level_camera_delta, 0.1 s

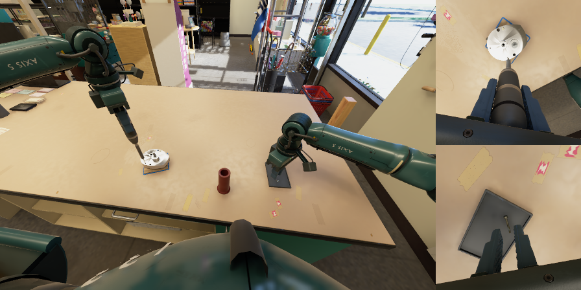R 213 460 334, 0 100 -1, -80 0 -60, 18. L -278 281 383, -1 100 -1, 60 0 -80, 32. Base. Camera 500, 0 69 72, 100 0 0

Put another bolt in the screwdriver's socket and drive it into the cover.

R500500500500500500500 L499502502500500500468 B500500500
